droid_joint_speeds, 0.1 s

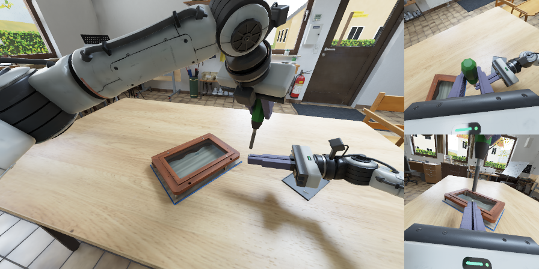R joints 71 72 -88 101 -7 39 -101, 507 -161 114, 34 93 -17, 94 -34 1, 2. L joints 105 3 -73 86 72 -76 46, 521 -159 275, 54 -45 -71, -64 -77 0, 30. Torso joints 209. Base. Camera 159 0 438, 84 0 -55, 0 -100 0

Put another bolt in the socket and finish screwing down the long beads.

[0.00, 0.00, 0.00, 0.00, 0.00, 0.00, 0.00, 0.97, -0.08, 0.02, -0.05, 0.08, -0.08, 0.05, 0.05, 1.00, 0.000, 0.000, 0.000, 0.00]
